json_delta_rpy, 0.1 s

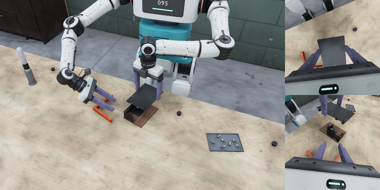R 504 -147 60, -18 74 -64, 97 23 0, 52. L 441 15 125, -1 0 -100, 31 95 0, 107. Base. Camera 1271 244 918, -70 -22 -68, -29 96 -1

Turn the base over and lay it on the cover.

{"left": {"position": {"x": 1.2, "y": -2.4, "z": -11.7}, "rotation": {"roll": -0.2, "pitch": 0.3, "yaw": 0.0}, "grip": 0.76}}
